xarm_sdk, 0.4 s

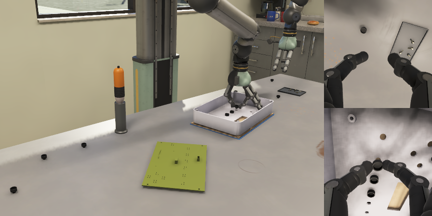R 346 73 39, 0 0 -100, 89 45 0, 13, tips 0 -17 145, 23 91 138, 0 14 147, -23 96 135. L 332 421 142, 0 0 -100, -33 94 0, 29, tips 0 24 145, 23 -102 130, 0 -22 147, -23 -102 129. Base. Camera 1172 -986 514, -73 58 -35, 62 78 1
right.set_servo_cartesian([346.0, 72.8, 39.0, -180.0, -0.2, 116.9])
right.set_gripper_position(84)
right.move_thumb(0.0, -16.6, 144.7)
right.move_index(23.0, 91.0, 137.9)
right.move_middle(0.0, 13.6, 146.6)
right.move_ring(-23.0, 96.4, 134.6)
left.set_servo_cartesian([332.0, 421.4, 142.1, 179.9, 0.1, -160.7])
left.set_gripper_position(195)
left.move_thumb(0.0, 24.3, 145.3)
left.move_index(23.0, -101.8, 130.0)
left.move_middle(0.0, -22.4, 147.0)
left.move_ring(-23.0, -102.3, 129.3)
base.move(0.0, 0.0, 0.0)

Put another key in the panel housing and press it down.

right.set_servo_cartesian([347.1, 72.3, 33.2, -180.0, -0.1, 116.9])
right.set_gripper_position(89)
right.move_thumb(0.0, -17.8, 144.8)
right.move_index(23.0, 91.3, 137.2)
right.move_middle(0.0, 14.7, 146.6)
right.move_ring(-23.0, 96.7, 134.5)
left.set_servo_cartesian([332.0, 421.5, 142.1, 179.9, 0.2, -160.7])
left.set_gripper_position(194)
left.move_thumb(0.0, 23.6, 145.2)
left.move_index(23.0, -103.6, 128.1)
left.move_middle(0.0, -22.1, 146.9)
base.move(0.1, 0.0, 0.0)
